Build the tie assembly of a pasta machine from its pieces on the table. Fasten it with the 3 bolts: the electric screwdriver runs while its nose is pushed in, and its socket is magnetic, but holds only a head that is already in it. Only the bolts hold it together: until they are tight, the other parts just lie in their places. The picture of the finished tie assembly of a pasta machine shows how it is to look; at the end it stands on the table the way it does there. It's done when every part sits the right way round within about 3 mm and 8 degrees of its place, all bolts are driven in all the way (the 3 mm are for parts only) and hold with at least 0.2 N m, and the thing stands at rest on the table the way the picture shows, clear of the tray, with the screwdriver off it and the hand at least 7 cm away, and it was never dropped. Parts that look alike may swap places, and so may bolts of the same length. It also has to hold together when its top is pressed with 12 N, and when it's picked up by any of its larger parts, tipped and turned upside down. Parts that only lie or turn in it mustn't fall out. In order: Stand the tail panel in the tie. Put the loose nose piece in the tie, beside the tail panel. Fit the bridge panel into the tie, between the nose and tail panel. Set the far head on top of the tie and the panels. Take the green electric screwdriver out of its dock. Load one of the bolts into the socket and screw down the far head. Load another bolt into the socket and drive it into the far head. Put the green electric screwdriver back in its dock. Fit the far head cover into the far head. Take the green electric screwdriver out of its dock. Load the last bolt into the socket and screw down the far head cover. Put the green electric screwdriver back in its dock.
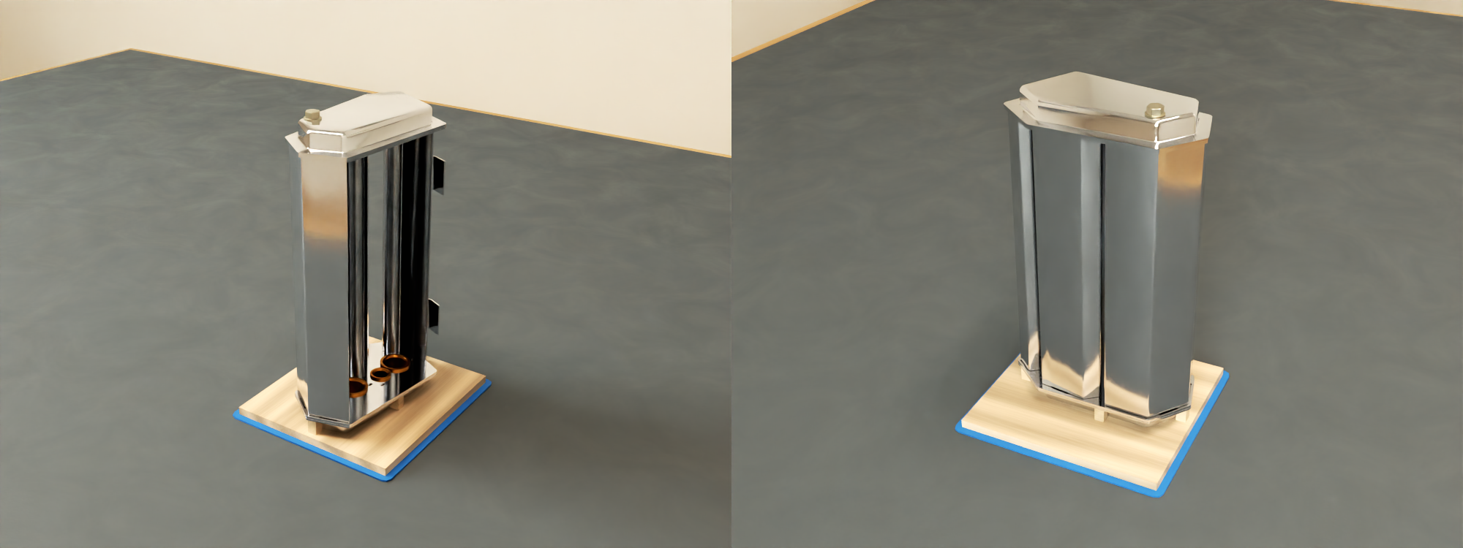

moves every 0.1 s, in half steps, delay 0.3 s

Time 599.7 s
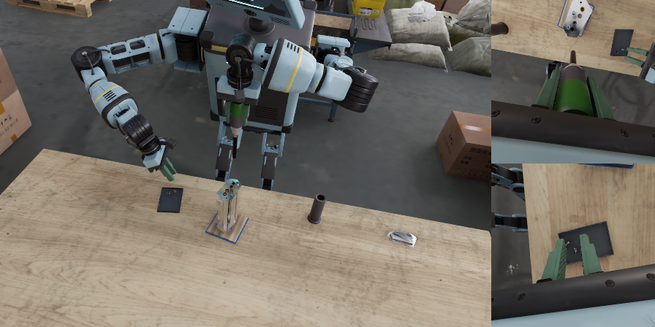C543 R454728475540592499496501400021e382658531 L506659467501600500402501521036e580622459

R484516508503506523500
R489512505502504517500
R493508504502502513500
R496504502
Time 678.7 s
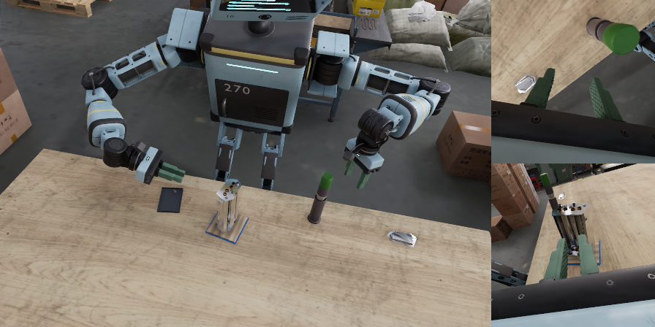C543 R467705453596524483483500401017e386677533 L603701454500600501460499591052e659648506

L584550479500522500500
L584550481498524500500
L582548482498524498500
L584548482498522498504
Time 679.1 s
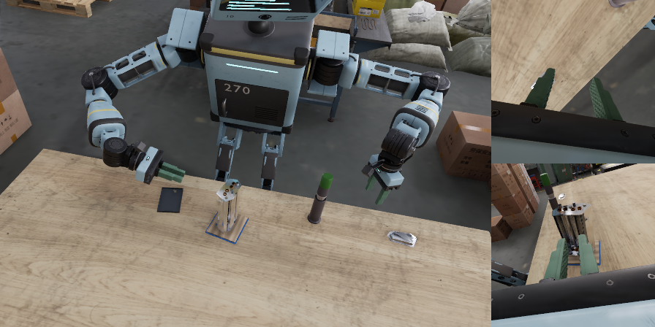C543 R467705453596524483483500401017e386677533 L621712450500600501476499597052e662649514

L584550481500522500500
L580548480500522500500
L569542482498520500500
L559534487498516500500
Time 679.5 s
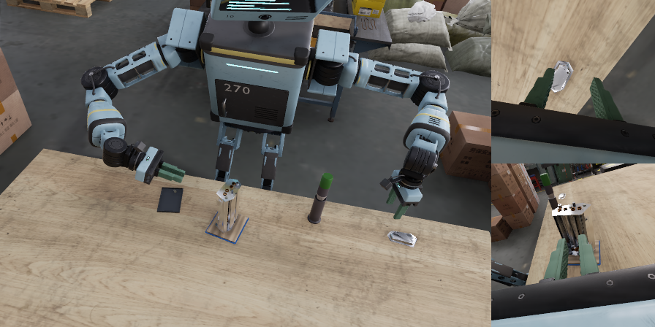C543 R467705453596524483483500401017e386677533 L640723445500600500494500600056e663649516

L544526489498514498500
L532520491500510498500
L523514493500506500500
L515508496
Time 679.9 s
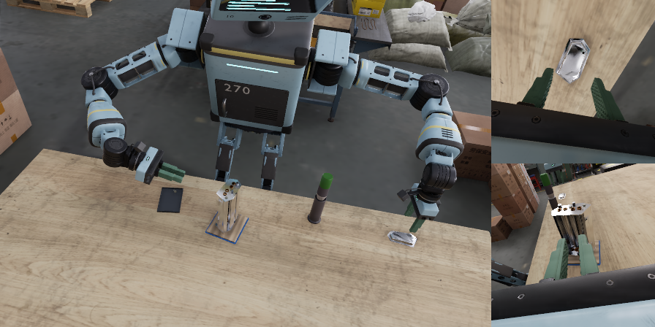C543 R467705453596524483483500401017e386677533 L656733442500600500509500600056e662651514

L508504499500502500500
hold
L502500500
hold
